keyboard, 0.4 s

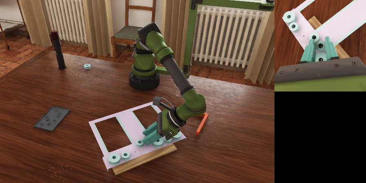R 27 625 591, -70 72 5, 7 -1 100, 28. Camera 1478, -1 58 81, 100 1 0

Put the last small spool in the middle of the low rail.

> f1 z15
